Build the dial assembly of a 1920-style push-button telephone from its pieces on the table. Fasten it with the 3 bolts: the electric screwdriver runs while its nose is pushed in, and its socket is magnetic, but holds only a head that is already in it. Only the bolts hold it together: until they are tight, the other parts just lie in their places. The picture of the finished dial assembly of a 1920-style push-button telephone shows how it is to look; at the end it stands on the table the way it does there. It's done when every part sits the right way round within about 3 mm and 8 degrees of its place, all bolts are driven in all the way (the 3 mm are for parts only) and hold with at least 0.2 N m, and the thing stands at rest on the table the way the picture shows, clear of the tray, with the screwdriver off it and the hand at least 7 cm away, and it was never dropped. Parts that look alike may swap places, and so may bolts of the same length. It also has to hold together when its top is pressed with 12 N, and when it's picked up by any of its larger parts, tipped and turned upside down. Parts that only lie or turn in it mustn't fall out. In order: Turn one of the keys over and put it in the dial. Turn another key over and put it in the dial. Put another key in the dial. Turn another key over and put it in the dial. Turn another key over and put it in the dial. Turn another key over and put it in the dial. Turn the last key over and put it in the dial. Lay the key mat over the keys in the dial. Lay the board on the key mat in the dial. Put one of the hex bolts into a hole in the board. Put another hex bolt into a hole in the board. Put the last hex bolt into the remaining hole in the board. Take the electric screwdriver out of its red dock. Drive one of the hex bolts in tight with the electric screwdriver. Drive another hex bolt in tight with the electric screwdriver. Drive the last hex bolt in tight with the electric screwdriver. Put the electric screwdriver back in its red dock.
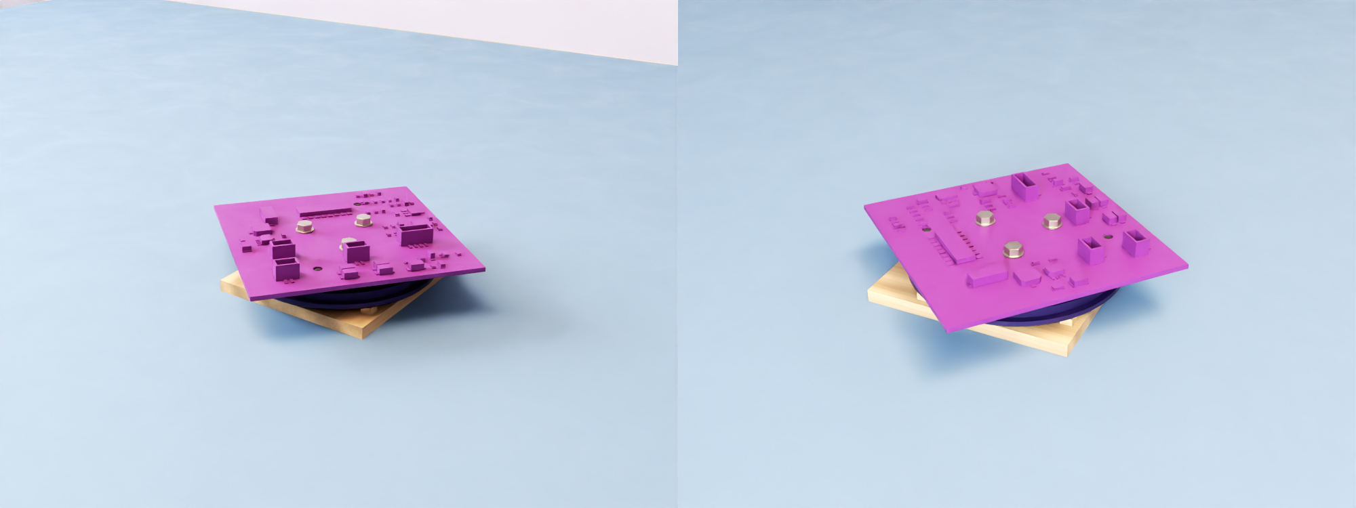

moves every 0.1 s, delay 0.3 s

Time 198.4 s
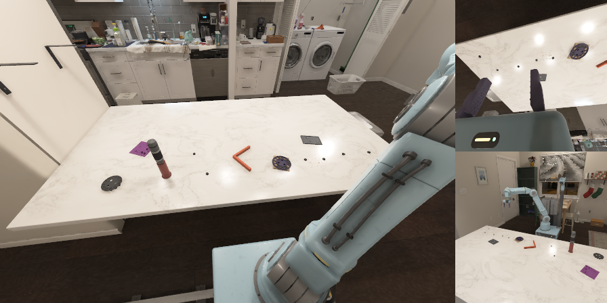C544 R640575348500600500401500487072e580530293

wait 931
R500501500
R497506504498499500500
R492512508495498499500
R488521514492497499500
R485528518489496498500
R483533521487495498500
R480535522487495497500
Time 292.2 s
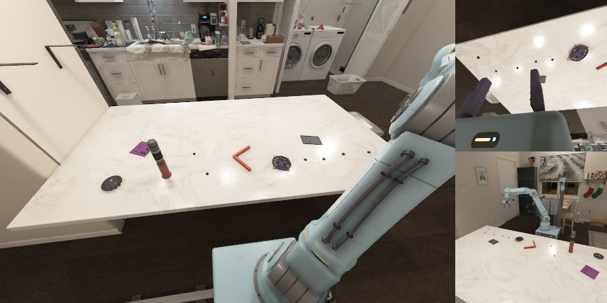C544 R637579350501600495401500485072e579531296

R480536522487495497500
R480536523486494497500
R481535523486494497500
R481534524487495496460
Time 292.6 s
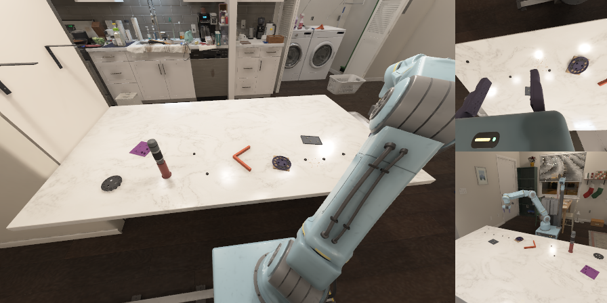C544 R629594359506597477402501478072e578536308

R481533524487495496460
R481533524487494496460
R481533524487495496468
R480534524487495495500
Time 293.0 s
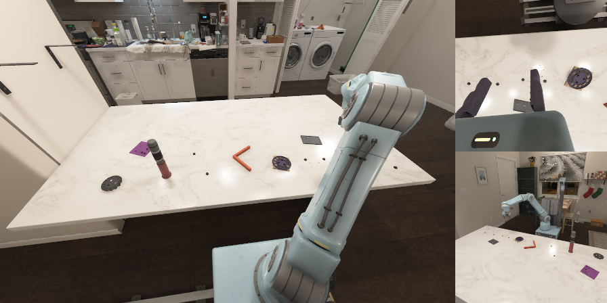C544 R621609370514590458405500470067e576545323

R481534524487494495500
R481535524487494495500
R482535525488495494500
R482535525488495494500
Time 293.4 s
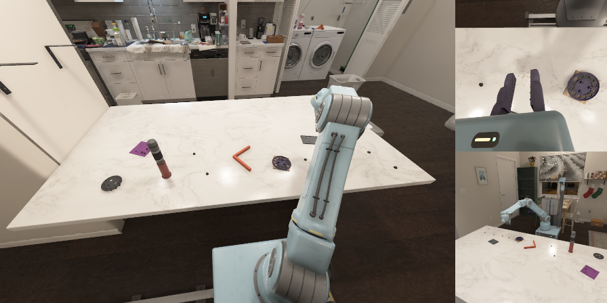C544 R612624380524578443408500462027e571560340

R483534524488495494500
R484533521489495495500
R489527513493497497500
R496520505
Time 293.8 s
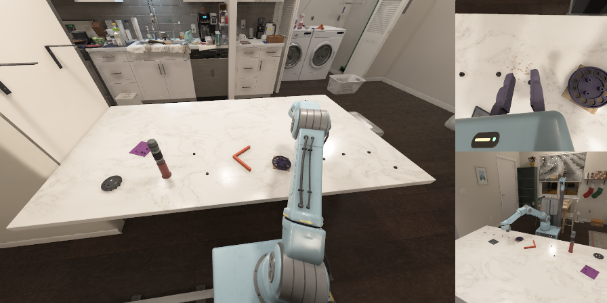C544 R604639391535564431411500455027e562581355

R500511501
R500504500
hold
R500500500
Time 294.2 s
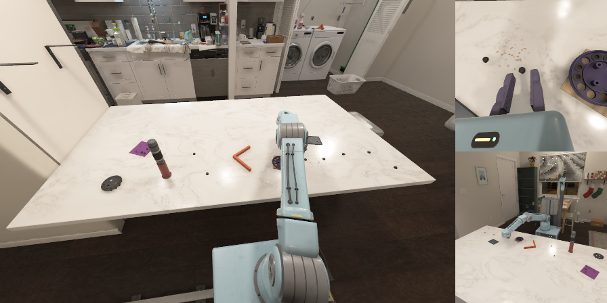C544 R600650396540556428413500451027e559592359

hold
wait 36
R506504497
R513509493
R516513491
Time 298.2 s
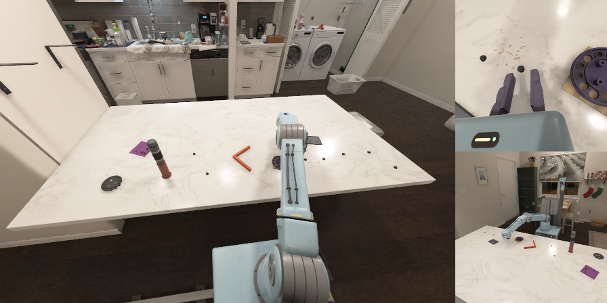C544 R600650396540556428413500451027e559592359

R514514492
R509514494
R504512497
R500507500e504503500
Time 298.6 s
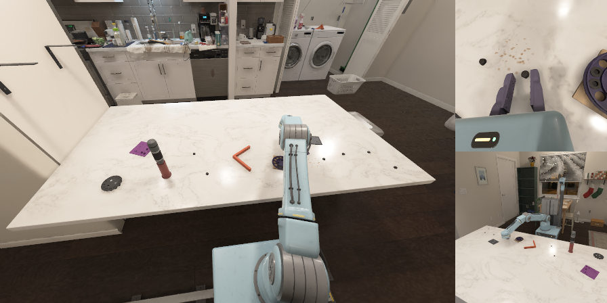C544 R606655393540556428413500451027e564593359

R500503500
hold
R500500500500500500483
hold
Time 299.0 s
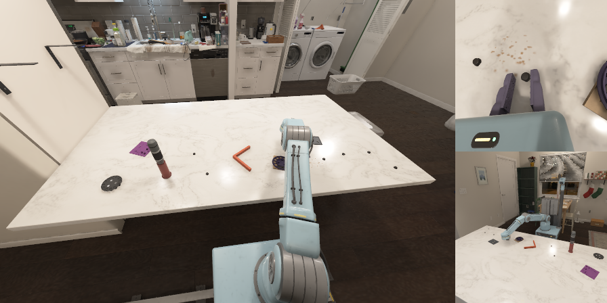C544 R607659392540556428413500451027e565594359

hold
hold
hold
hold
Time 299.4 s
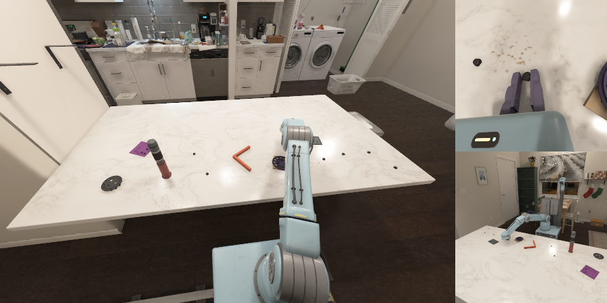C544 R607659392540556428413500451015e565594359

R500500500500500500490
hold
hold
hold
hold
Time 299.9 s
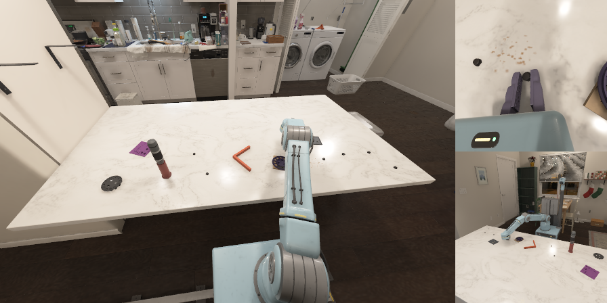C544 R607659392540556428413500451015e565594359

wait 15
R500499500
R500490500
R500479501502500501500
R500479503507502503500
R501487504512504506500
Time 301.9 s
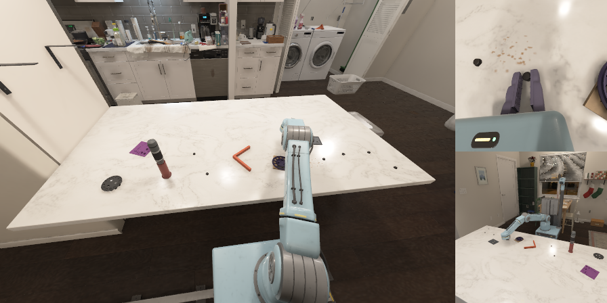C544 R607657392540556428413500451015e565593358

R502495504515504508500
R502500505516504508500
R502502506517505507500
R502503506517505507500
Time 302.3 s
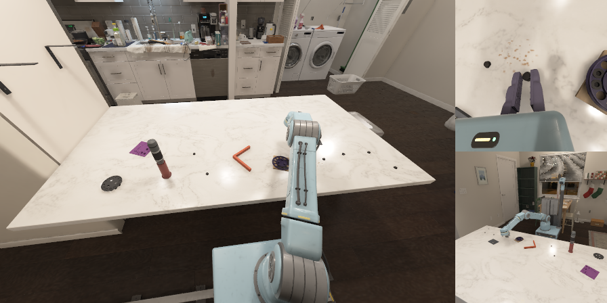C544 R607651393532570436411500455015e569583354

R502502506517505507500
R502502506517505507500
R503501506517505506500
R503501507517504506500e520484480
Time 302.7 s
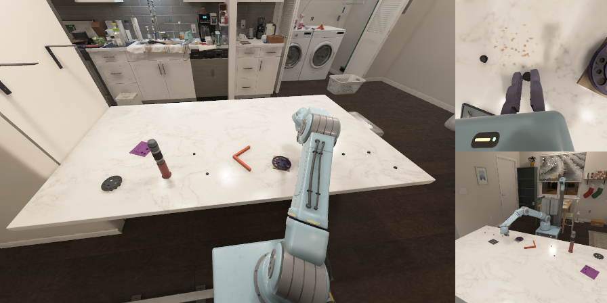C544 R608652396519587454408500462015e577575348

R502502507517504506500
R503501506517505505500
R502501507518505505500
R502500507518504505500
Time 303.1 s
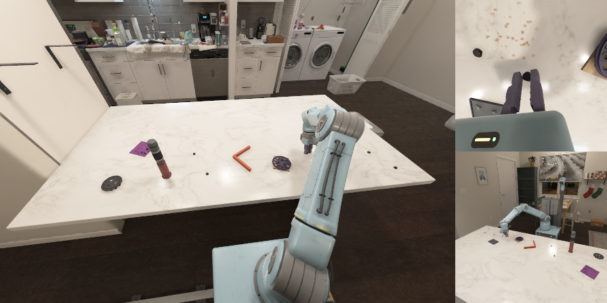C544 R609653399508597477405500468015e586568340

R503500507517504505500
R503500506517505504500
R503500507518505504500
R503499507518504504500
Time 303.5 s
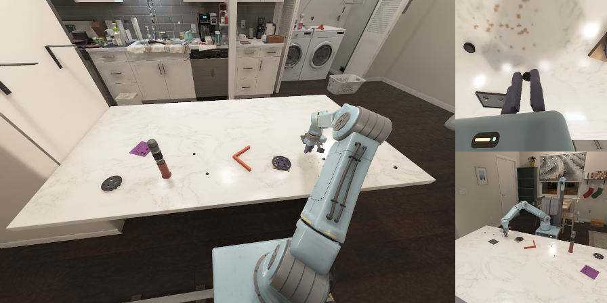C544 R610653402500600503403500475015e592563332

R504500507518505503500
R503499506518505503500
R503499506518504503500
R504500506517504502500
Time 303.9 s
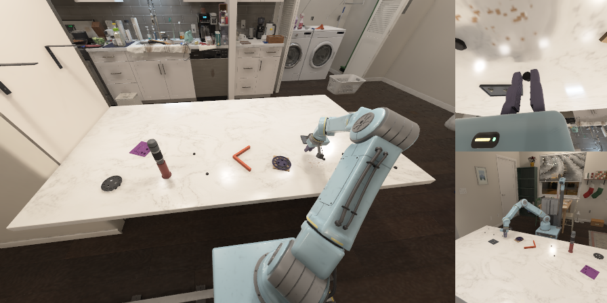C544 R612653405495595529402500483015e599560324

R503507505514504501500
R502514504509502501500
R501517502505501501500
R500515501502500500515
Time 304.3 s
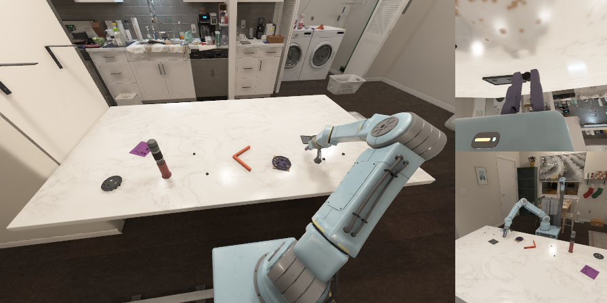C544 R613653408495585552401501489015e605560318

R499509500500500500508
R500504500
hold
hold
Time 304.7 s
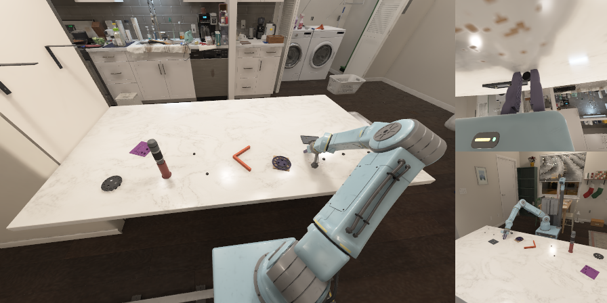C544 R613659409495583556401500490023e608564318

R500496500498499500500
R499488501495498499500
R498488501490495498500
R498495499486493498500
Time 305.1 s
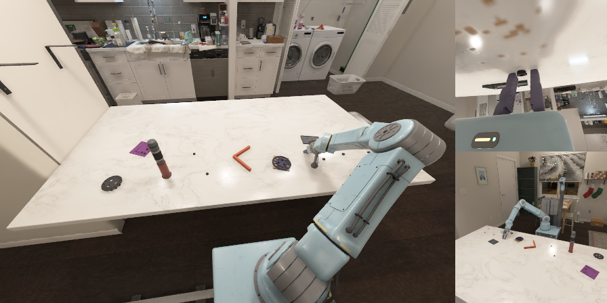C544 R613659408494583555401500489023e608564318

R499500498485493498500
R498500498484493497500
R498500498484493496500
R498499498484492496500
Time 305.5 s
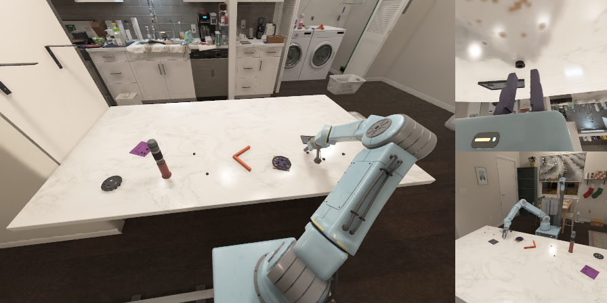C544 R612656408493592538402500480023e603563323

R499500498485492496500
R499500498485492495500
R499500498485493494500
R499499498485493494500
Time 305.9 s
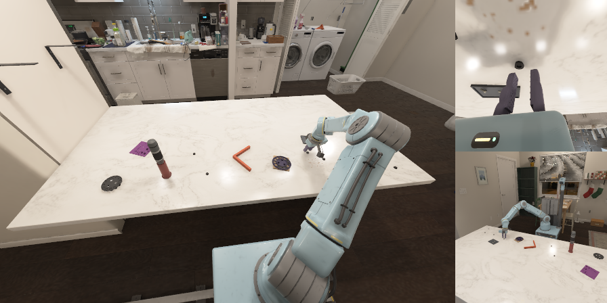C544 R612655407495599515405500469023e597565330

R499499498485492494500
R499498498485492494500
R500499498485493493500
R500499498486493492500
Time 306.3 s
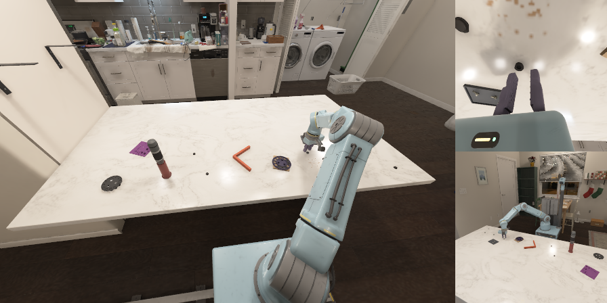C544 R611655406504600492409501458023e590570338

R500498498486492492500
R500497498486492492500
R500498499487493492500
R501498499489494493500
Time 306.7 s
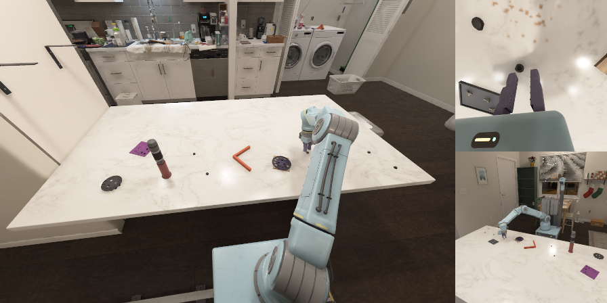C544 R611654405517594472415501448023e582576346

R501499499492495494500
R500499500495497496500
R500499500497499498500
hold
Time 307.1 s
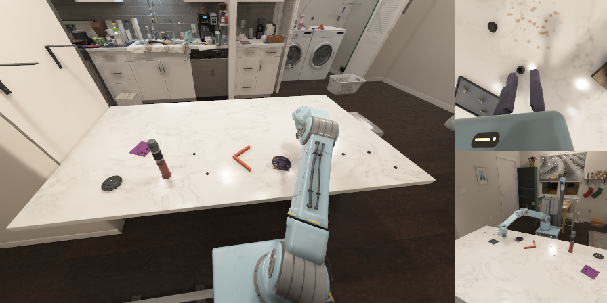C544 R612653405531586460420500440023e576582351

hold
hold
hold
hold
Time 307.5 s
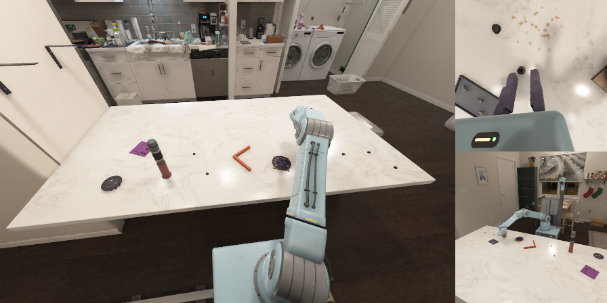C544 R612653405532585458420500439023e574583352

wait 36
R500500500500498500500
R502501500500493500500
R504502499500488500500
R506502499500485500500
R506502499500484500500e505487491
R505503499500483500500
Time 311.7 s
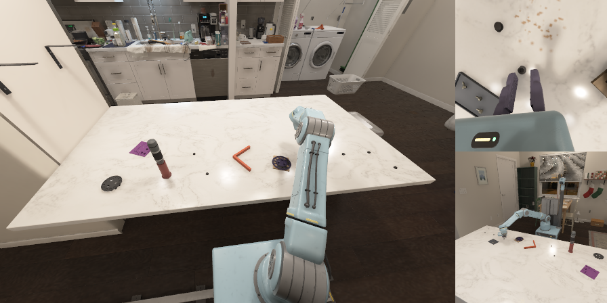C544 R612654405536585461427500432023e574580351

R505503499500482500500
R505502500501483500500
R506503500501483500500
R505503500500483500500
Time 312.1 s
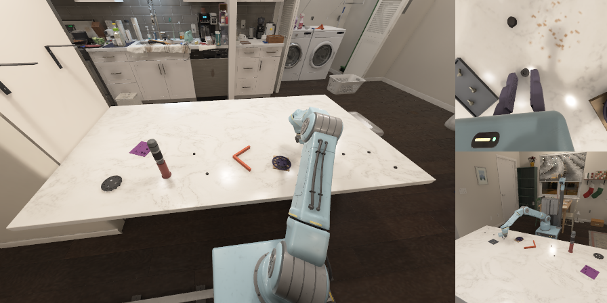C544 R615655404545585472447500415023e576575348

R504504499500486500500
R503507499500491500500
R501509500
R500506501500499500500
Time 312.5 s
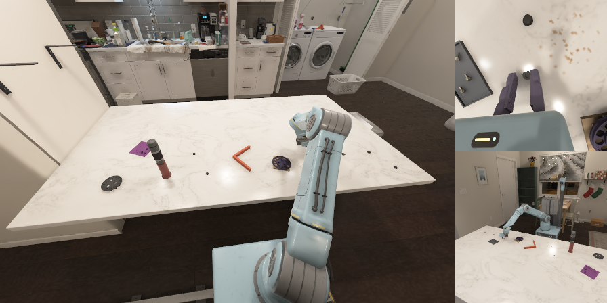C544 R617656404551585484469500405023e578570344

R500502500
hold
R500500500500500500489
hold
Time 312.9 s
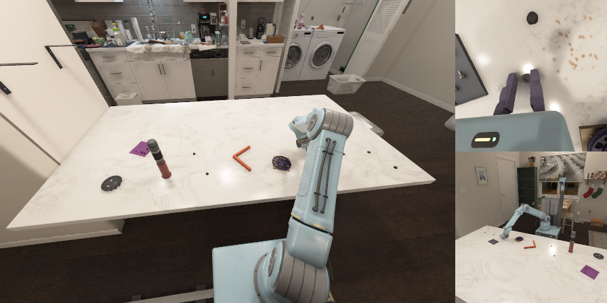C544 R617658404551585486473500404023e578571345

hold
hold
hold
R500500500500500500493
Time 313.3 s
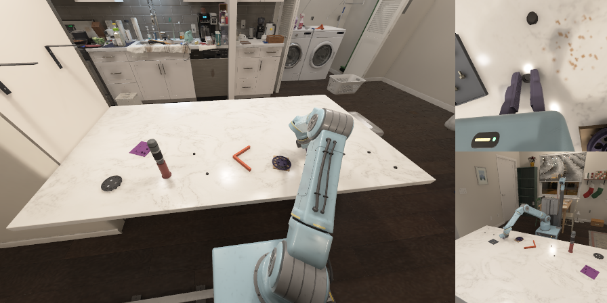C544 R618658404551585486473500404016e578571345

hold
hold
hold
hold
